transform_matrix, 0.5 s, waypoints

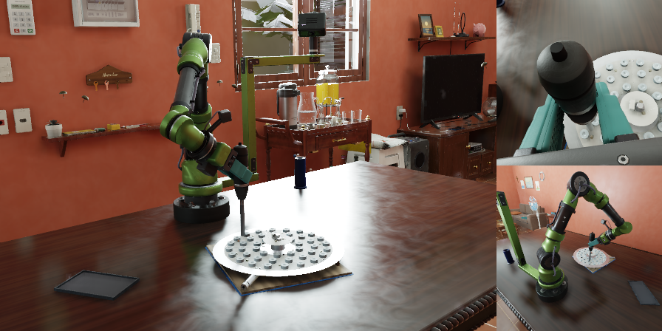R 303 -77 949, -5 79 -62, 100 7 1, 36. Camera 1256 -786 1228, -77 60 -21, 62 79 -3
matrix: -0.051 0.997 -0.050 0.303 0.615 0.071 0.785 -0.077 0.787 0.009 -0.617 0.949; gripper: 0.036

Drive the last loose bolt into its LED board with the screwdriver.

matrix: -0.057 0.997 -0.045 0.301 0.608 0.070 0.791 -0.077 0.792 0.018 -0.610 0.955; gripper: 0.027
